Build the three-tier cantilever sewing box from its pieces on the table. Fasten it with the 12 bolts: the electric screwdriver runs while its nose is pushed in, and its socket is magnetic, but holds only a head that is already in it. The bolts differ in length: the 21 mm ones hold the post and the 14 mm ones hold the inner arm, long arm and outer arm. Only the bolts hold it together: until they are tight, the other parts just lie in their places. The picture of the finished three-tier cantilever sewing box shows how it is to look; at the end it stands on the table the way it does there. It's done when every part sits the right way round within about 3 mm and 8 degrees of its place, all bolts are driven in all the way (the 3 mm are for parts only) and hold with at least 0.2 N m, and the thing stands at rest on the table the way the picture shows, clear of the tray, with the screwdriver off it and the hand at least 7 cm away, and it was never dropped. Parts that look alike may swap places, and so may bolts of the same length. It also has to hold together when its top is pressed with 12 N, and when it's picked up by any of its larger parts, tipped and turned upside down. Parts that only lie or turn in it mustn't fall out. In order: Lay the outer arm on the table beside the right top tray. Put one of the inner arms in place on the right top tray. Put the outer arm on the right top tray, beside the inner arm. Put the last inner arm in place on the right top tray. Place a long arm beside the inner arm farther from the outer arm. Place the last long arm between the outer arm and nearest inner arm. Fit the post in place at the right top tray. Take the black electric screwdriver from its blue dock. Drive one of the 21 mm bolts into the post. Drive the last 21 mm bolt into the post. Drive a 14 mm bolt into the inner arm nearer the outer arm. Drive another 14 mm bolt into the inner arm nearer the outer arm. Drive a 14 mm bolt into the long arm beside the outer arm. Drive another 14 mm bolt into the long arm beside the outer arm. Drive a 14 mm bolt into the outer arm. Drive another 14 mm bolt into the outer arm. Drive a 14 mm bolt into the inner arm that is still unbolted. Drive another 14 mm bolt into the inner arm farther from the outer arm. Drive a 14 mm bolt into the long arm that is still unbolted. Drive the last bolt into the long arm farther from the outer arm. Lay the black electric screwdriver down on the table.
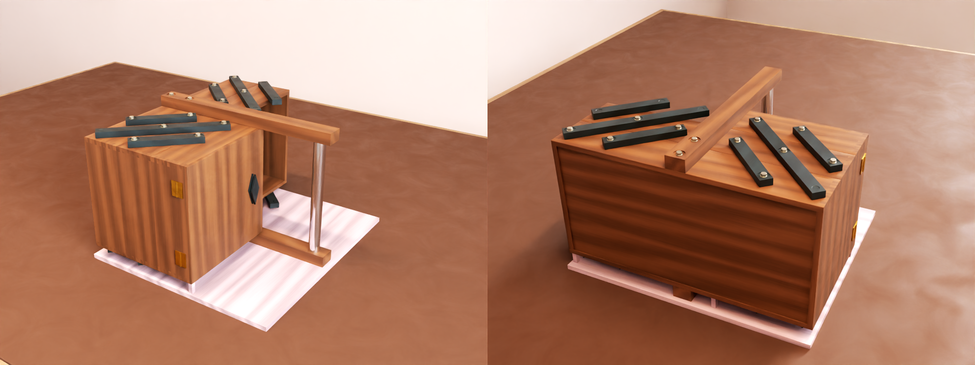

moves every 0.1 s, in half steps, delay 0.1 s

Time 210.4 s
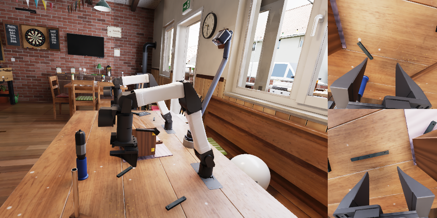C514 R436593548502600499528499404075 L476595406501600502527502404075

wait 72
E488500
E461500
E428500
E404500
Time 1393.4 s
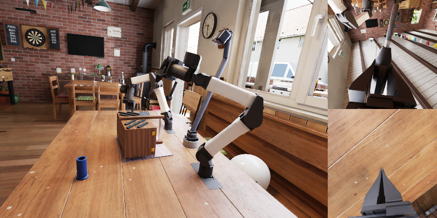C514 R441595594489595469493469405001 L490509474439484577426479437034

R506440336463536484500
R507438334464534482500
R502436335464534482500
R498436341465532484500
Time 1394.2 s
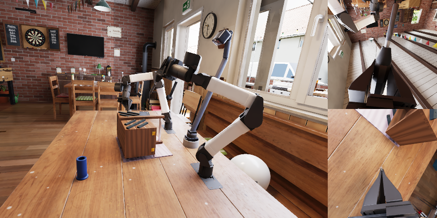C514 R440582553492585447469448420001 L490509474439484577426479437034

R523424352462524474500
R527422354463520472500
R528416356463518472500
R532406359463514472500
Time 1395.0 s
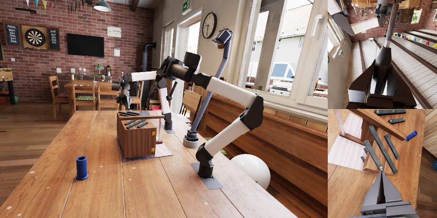C514 R450566515507569428447441439001 L490509474439483577426479437034

R571400374468500461500
R577398377470496459500
R586396382474494457500
R592396387476490455500
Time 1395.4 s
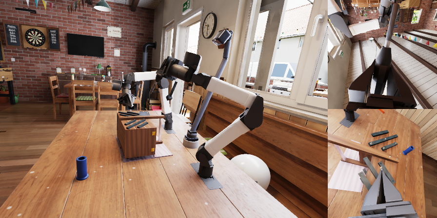C514 R460558497521559422438446443001 L490509474439483577426479437034

R595404393480488454500
R596416401487486452500
R592414421488486461500
R586408442489486471500
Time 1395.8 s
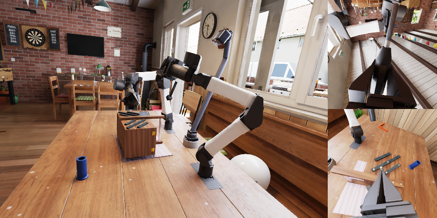C514 R474550483538549421432456441001 L490509474439483577426479437034

R566414464492492483500
R548424483497498494500
R533434493
R524440500498502502500
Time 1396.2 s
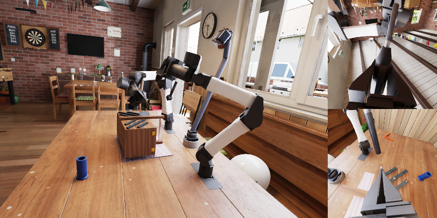C514 R483543476546544423432462437001 L490509474439483577426479437034

R520452504
hold
R514474505
hold
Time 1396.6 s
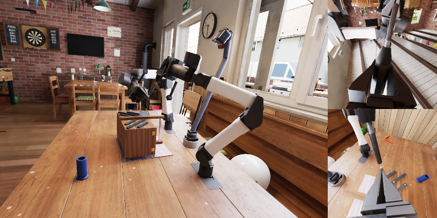C514 R484538476546544422431462438001 L490509474439483577426479437034

hold
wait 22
R510478503498500500500 L515428489509496527500
R508480503497500492500 L505440492508498523500
R508480503497498488500 L499446494508498521500
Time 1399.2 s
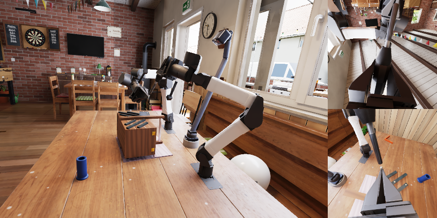C514 R484538476546544423431463438001 L490508474439483577426478437034

R508478501495498485500 L494450495
R512474503 L494456497506498517500
R514470503493496489500 L494462497507498515500
R516468504491496491500 L496466498505498515500
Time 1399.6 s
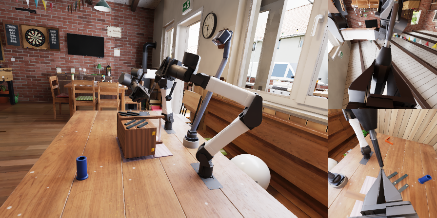C514 R485537476547541422430464438001 L489510474438485577426479436034

R518466504491494491500 L498468496505498513500
R518464504489494491500 L496470496
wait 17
R516466506489494493500
R512470503493498493500 L499468494505496513500
R510472501495500493500
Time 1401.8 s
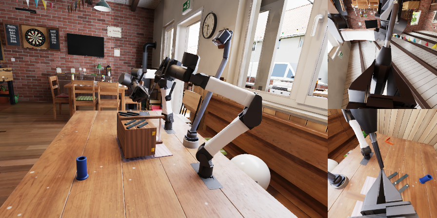C514 R485537476547541422429465438001 L489510474438485577426479436034

R518464502491496493500 L499470494
R524458502486492495500 L497474494503496510500
R520460504488494495500 L495478493
R512464503490498495500 L493482493503496508500
R512462505 L493486493501496506500
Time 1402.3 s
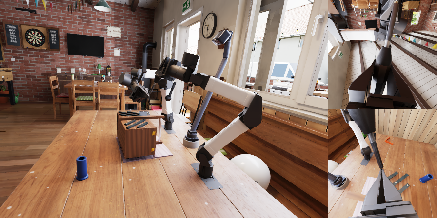C514 R485537476547541422428467439001 L488510474438485577426479436034

R512458505488496497500 L490488495
R517452510482492498500 L492490495
R521448512476488500500
R523446512476488502500
R523448512
R517454510482492500500
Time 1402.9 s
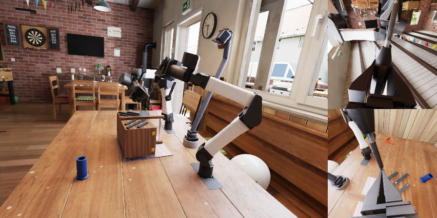C514 R484537476547541422428467439001 L488510474438486577426479436034

R511460509486496499500
R509460509488496499500
R511458509486496499500
R515452512480492500500
R519448514476488502500
R521448514474488503500
R519450512476488504500
R515456510482492502500
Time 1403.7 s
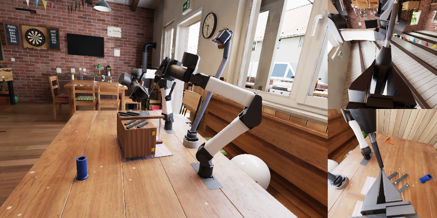C514 R484537476547541422429465439001 L488510474438486577426479436034

R511460507488496499500
R514460503
R520458502488494497500
R526452503484490496500
R529448507480488496500
R531446507
R532448505
R528454503486492495500
R522460502490494495500
R518462504488496497500
R513462507486496501500
hold
R513462507486494503500
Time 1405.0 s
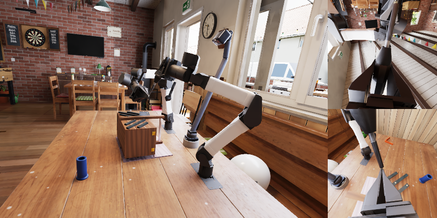C514 R484537476547541422429466439001 L488510474438485577426479436034

hold
R513462507
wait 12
R516466504490496499500 L494482495503496508500
R516472498497498494500 L496472496503496512500
R522468498495496491500 L498470496
R528460501489492491500 L496474496
R526458501 L494476495503496510500
R518462502491496493500 L493480493503494508500
R514464503491498493500 L490484495
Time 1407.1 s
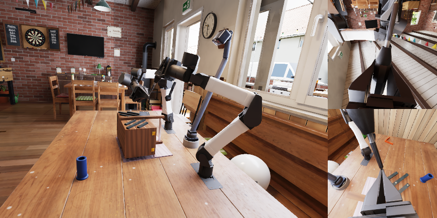C514 R485537476547541422428468439001 L489510474438486577426479436034

R514462503 L490488495501494506500
R518456506486494497500
R523450510478490498500 L490490495
R525448513476488502500
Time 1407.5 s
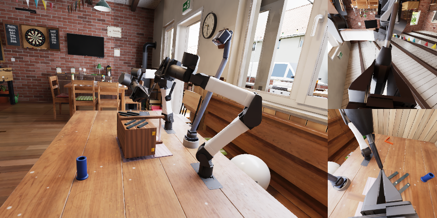C514 R484537476547541422427469439001 L488510474438486577426479436034

R525448513474486501500
R521452512478488502500
R515458510484494500500
R511462507486496501500
R509462507
R513458509484494500500
R519452512478490502500
R521450514474488503500
R521448514474486503500
R519452514478488504500
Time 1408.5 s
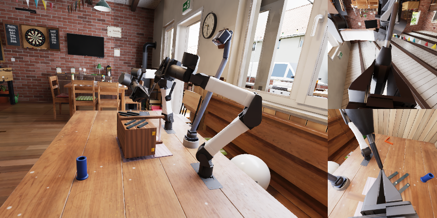C514 R484537476547541422427468439001 L488510474438486577426479436034

R513458509484494500500
R513460507488496499500
R520460504490496495500
R526456505486492495500
R531450507480488496500
R531448509478486496500
R533448509
R531450507482488494500
R528456505488492495500
R522460504488494495500
R515462508488494499500
R513462509486494501500
hold
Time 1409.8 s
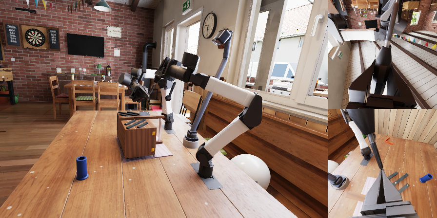C514 R485536476547540422428466439001 L488512475438487577426479437034

hold
hold
R515462508486494501500
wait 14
R521454508484492500500 L486498495500494502500
R531438511478488498500 L482518496497494494500
R541422514470484495500 L474540495495492487500
R551404517464480494500 L468564497492492479500
R560390522459474492500 L464582498491492473500
R568378527455472491500 L464594496489490467500
R571374529453470489500 L464600496487490465500
R571374529 L464600494
hold
hold
R560394526461474492500 L473572493492492475500
R537432516474484497500 L484522494499492492500
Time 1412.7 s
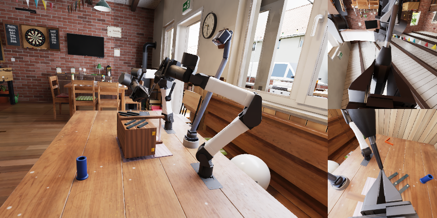C514 R485536476548540422428466439001 L487512475438488577425480437034

R517462510486492501500 L497480494503494508500
R504486504496498502500 L509448493508496519500
R496500502502502504500 L515432491510496525500
R492508499503504506500 L509430487509496527500
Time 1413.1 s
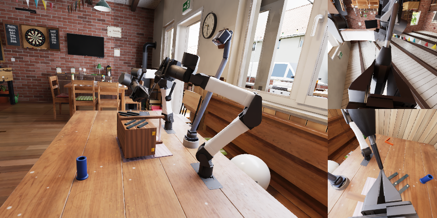C514 R485536476548540422429466439000 L489511475438486577426480436034

R490512499505506507500 L509428487507494529500
R490514497507506507500 L510428485
hold
R492512497
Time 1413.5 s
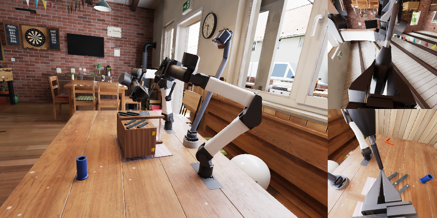C514 R484537476547541422428467439000 L488510474438485577426480436034

hold
hold
hold
hold
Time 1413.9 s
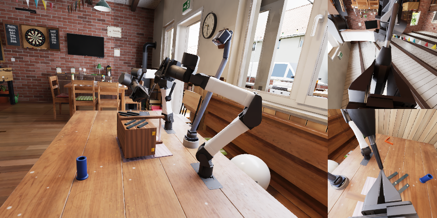C514 R484537476547542422428467439000 L488511474438486577426479436034

hold
hold
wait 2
L511426487509496527500
hold
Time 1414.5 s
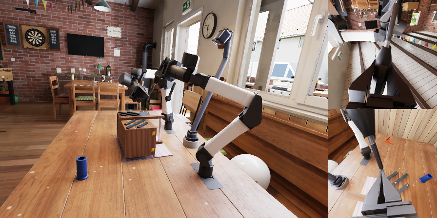C514 R484537476547542422428467439000 L488511474437486577426479436034

hold
hold
hold
hold
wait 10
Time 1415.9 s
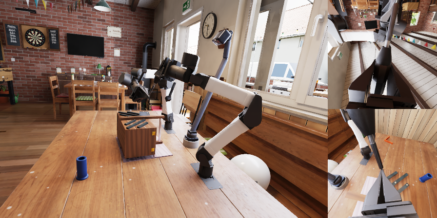C514 R484538476546543422428467439000 L488511474437486577426480436034

hold
hold
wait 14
R496506500504502504514
hold
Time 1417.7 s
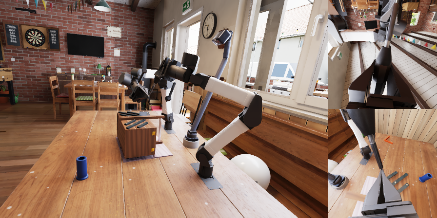C514 R484538476546543422428466439000 L488511474437486577426480436034

hold
hold
R497496506500500502500
R496482516494496497500
R493472525492494497500
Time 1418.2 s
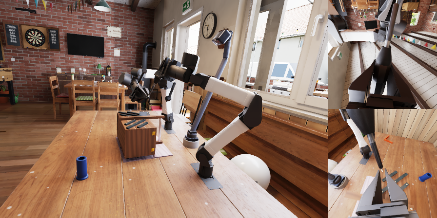C514 R484538476546543422428466439014 L488511474437486577426480436034

R488466535490492497500
R478468538488492503500
R471482533487490513500
R464512519485486527500 L503442488510490521500
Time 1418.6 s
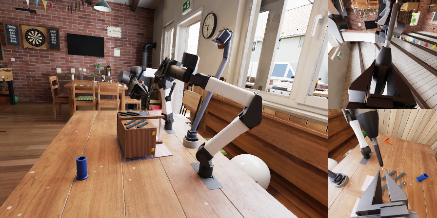C514 R481534480545541421430462440014 L488511474437486577426480436034

R457550490479482546500 L483474484512480503500
R453576465473478566500 L464506478516466485500
R451586451466476577500 L449534469517452470500
R444586440459476588500 L441560466516444457500
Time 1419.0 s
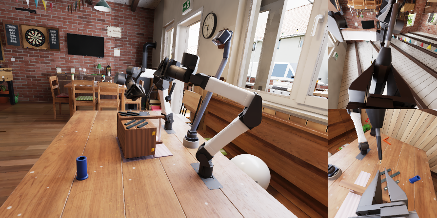C514 R476539479543543421443444439014 L486513473431488571430485430034

R442584436457478592500 L440578462513440453500
R445580430455478592500 L447580463510442459500
R447576428455480592500 L459568466507450469500
R451568431457482586500 L475542473
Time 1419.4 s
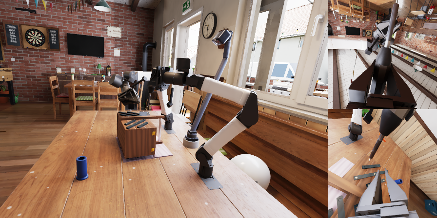C514 R470548472536542416474419448014 L479528470416508554446501416034

R456562437462486575500 L486500482514476505500
R461554446468488563500 L493470489516486520500
R466546456475492550500 L498458496
R471540465482494538500 L500440498
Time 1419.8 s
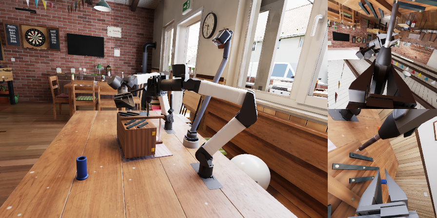C514 R466553465529537412502408461014 L478539468413518546454503411034

R479536472487496529500 L500422500
R484534476
hold
hold
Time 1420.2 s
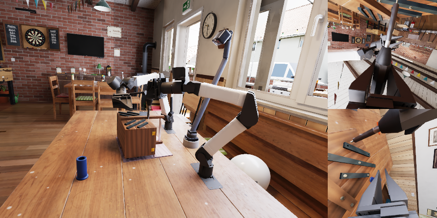C514 R464554463527535410512406467014 L478540468413516546454503411034

hold
hold
hold
hold
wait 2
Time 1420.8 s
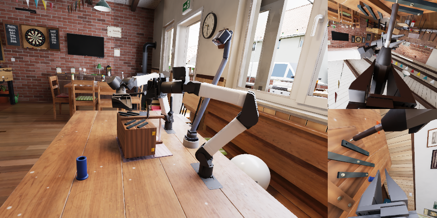C514 R464554462526534410514406468014 L478539468413516546454503411034

hold
hold
hold
hold
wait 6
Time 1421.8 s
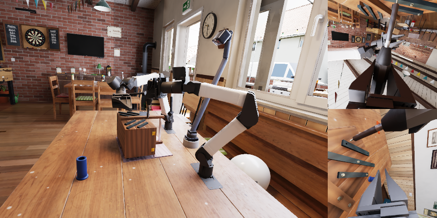C514 R464554462526534410514406468014 L478539468413516546454503411034

hold
hold
hold
hold
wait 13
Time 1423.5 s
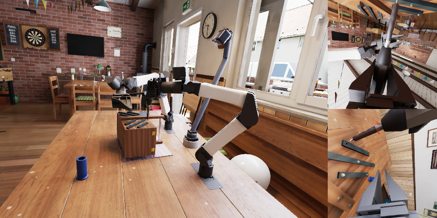C514 R464554462526534410514406468014 L478539468413516546454503411034

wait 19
L498422502
L491420505518500526500
L487420509
L485424511518500524500
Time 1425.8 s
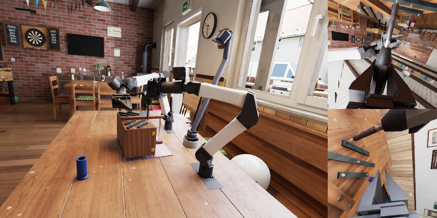C514 R464554462527534410514406468014 L478539468413516546454503411034

L483426512
L481430512516500522500
L479432512
L481430512516500524500
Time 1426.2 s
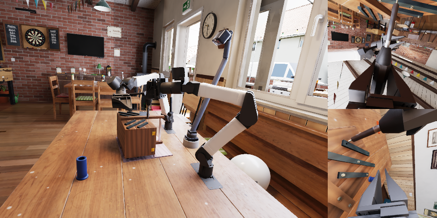C514 R464554462527534410514406468014 L477541468413518546454504411034

L481430510516500524500
L483438510514500521500
L485446509512500519500
L485450507508500519500
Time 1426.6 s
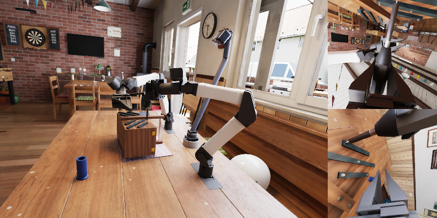C514 R464554462527534410514406468014 L476542469413519546454504411034

L485452505506502519500
L485452507508500519500
L487452507512500517500
L487450509
hold
L487450507510500519500
L485452507506502521500
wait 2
L485450507510500519500
L485450507512500517500
hold
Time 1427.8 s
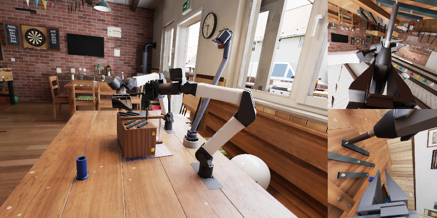C514 R464554462527534410514406468014 L476543469413520546454504411034

hold
L485450507510500519500
L485450507508500519500
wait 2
L485450507
L485452507
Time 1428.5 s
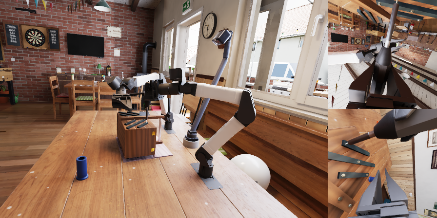C514 R464554462527534410514406468014 L476543469413519545454504411034

hold
hold
hold
hold
